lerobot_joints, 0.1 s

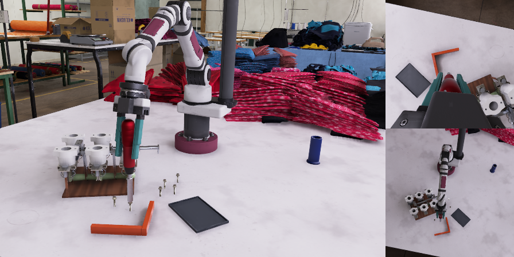R joints -6 39 78 -15 56 -15, 537 54 168, 26 3 -96, 10 -99 0, 35. Camera 1215 547 495, -87 -40 -30, -43 90 3
{"j1.pos": -5.8, "j2.pos": 39.4, "j3.pos": 77.5, "j4.pos": -14.9, "j5.pos": 56.0, "j6.pos": -14.8, "grip.pos": 43}

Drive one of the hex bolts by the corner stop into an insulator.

{"j1.pos": -5.7, "j2.pos": 39.3, "j3.pos": 77.2, "j4.pos": -15.0, "j5.pos": 56.6, "j6.pos": -15.1, "grip.pos": 31}
